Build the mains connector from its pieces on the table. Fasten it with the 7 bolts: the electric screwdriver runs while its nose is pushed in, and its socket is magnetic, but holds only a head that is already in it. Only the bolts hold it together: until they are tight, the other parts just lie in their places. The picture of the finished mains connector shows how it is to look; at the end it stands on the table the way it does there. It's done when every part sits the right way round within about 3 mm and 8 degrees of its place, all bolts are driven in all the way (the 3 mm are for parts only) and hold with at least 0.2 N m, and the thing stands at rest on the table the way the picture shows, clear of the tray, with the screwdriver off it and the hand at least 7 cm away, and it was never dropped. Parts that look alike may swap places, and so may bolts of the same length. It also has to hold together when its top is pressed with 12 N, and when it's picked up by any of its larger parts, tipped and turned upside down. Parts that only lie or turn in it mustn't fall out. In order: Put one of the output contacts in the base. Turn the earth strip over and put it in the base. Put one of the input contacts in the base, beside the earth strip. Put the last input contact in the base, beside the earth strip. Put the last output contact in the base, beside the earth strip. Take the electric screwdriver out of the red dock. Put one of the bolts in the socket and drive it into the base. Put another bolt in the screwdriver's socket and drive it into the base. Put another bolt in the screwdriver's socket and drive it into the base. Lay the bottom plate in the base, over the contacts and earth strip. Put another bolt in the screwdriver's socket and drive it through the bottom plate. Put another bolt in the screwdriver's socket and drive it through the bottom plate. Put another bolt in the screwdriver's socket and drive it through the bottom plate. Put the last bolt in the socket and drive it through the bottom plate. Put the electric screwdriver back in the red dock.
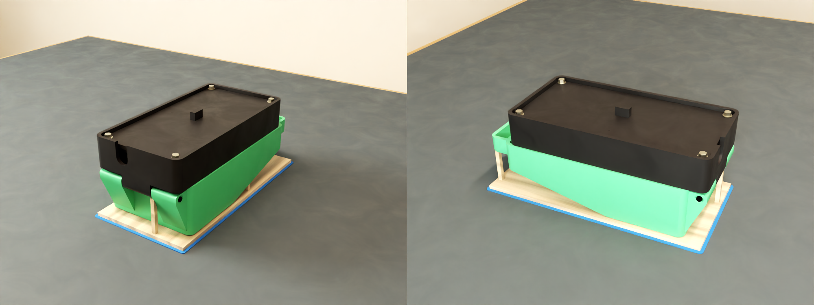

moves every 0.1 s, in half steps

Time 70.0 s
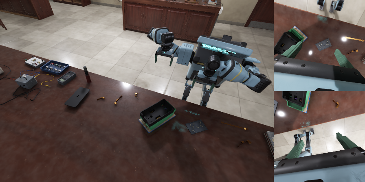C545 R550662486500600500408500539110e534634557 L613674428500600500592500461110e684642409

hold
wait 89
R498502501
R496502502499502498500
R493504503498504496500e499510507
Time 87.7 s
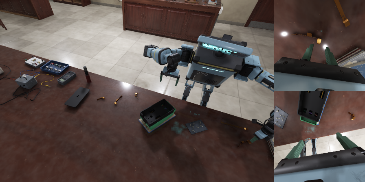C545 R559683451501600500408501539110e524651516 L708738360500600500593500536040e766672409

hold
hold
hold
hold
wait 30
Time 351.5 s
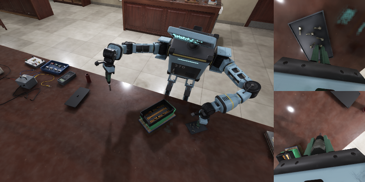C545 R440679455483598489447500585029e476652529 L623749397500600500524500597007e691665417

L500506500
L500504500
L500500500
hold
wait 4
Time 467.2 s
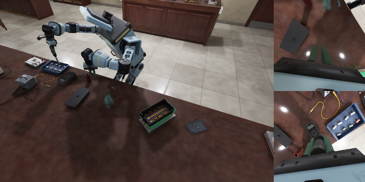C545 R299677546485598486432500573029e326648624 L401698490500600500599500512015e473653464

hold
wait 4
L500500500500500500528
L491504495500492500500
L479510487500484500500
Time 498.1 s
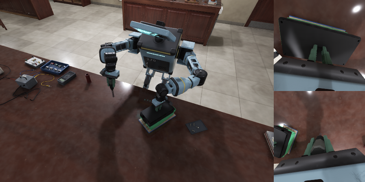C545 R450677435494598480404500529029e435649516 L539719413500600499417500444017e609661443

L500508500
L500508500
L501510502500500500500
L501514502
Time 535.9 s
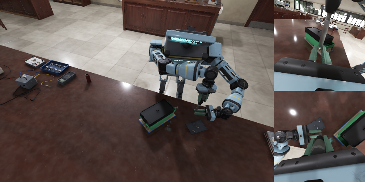C545 R608681403501598480400500498029e547646458 L607714405402512514514500599015e707694457

hold
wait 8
R500498500
hold
hold
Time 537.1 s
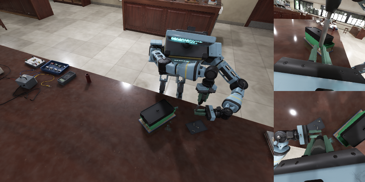C545 R608681403501598480400500498029e547646458 L607715405402512514514500599015e707695457

hold
hold
hold
hold
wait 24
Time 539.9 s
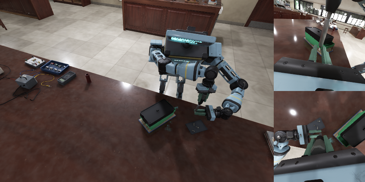C545 R608681403501598480400500498029e547646458 L607715405402512514514500599015e707695457

hold
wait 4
R500494500 L504498500e504492498
R500490500 L512498497500500500493
R500482500 L528496495502500499500
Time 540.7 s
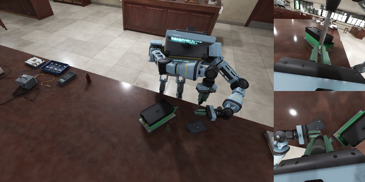C545 R608679403501598480400500498029e547646458 L609714405402512514514500599007e708693457

R498472501 L544498492503500497500
R487472499500502500500 L546500491513498490500
R470478495498504501500 L536506492526494480500
R440488486500508500500 L518512492537490469500
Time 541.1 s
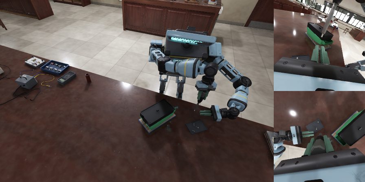C545 R604674403500598480400500500029e546643458 L618715403403521513510484598007e712690459

R413496480500510500500 L503516492545488464500
R399504475500512500500 L495518493547484461500
R395506477500514500500 L494518492547480461500e491446480
R400504479500514500500 L497516493547476461500
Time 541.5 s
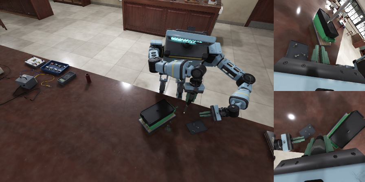C545 R582675398498598480400500510029e530644458 L617719401411543512488451587007e712679455

R406502479500512500500 L499516492545474462500
R406504479500512500500 L501518493542472461500
R404504477500512500500 L501518493540468461500
R399506477500514500500 L499518492538466462500
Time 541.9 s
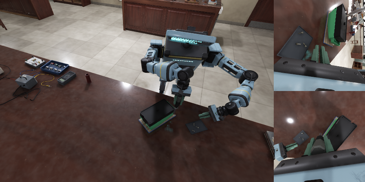C545 R564676394497598480402500517029e517646460 L617722400422562511459437566007e708669451

R399506477500514500500 L499518492537464463500
R399506477500512500500 L500516494532462463500e464442481
R397506476501514502500 L501516493528460464500
R397508476498514501500 L501514493527458467500
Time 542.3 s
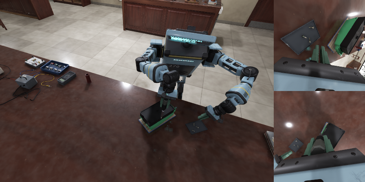C545 R538678388494598481404500529029e507647463 L617726398441580508424442529007e700657447

R402510478498512501500 L501516493527456465500
R417512483500510500500 L501514493524452464500
R439518489500508500500 L501514493521450463500e449466487
R465520495 L503514492518450464500e456486488
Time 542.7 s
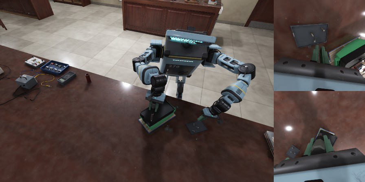C545 R522682385493598481407500536029e501649465 L617730396462593505408463490007e689648444

R488516498 L503514492516448465500e458494487
R500504500 L502510490512446467500e456494488
Re500502500 L501510491508446466500e452496488
L503520497506448467500e452506490
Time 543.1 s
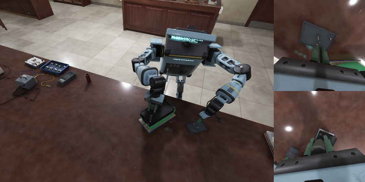C545 R521684385493598480407500535029e500651466 L618732395483598502412485456007e680648441

Re502502499 L501514491501450471500e455504491
L505524496501462476500e466518491
L501528493498476486500
L503544503501488493500
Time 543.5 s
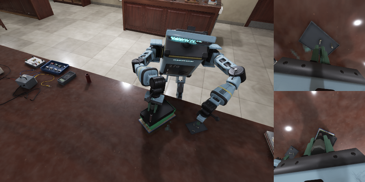C545 R521684385493598481406500535029e500652465 L618738393500600500427500432007e672651439

L501522497
L502518504
hold
hold
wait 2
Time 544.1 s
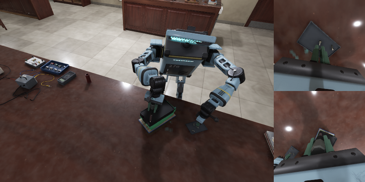C545 R521684385493598480406500535029e500652465 L619741393500600500428500431007e671653439

hold
hold
hold
hold
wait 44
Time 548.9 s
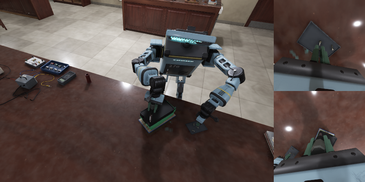C545 R521684385493598480406500535029e500652465 L619741393500600500428500431007e671653439

hold
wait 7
R500502500
R501506502
R501510502
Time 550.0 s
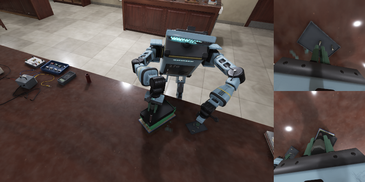C545 R521685385493598480407500535029e500652465 L619741393500600500428500431007e671653439

R500510500
R500510500
R502508499
hold
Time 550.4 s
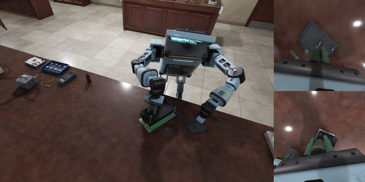C545 R521687385493598480407500535029e499654465 L619741393500600500427500431007e671653439

R501500502
hold
hold
hold
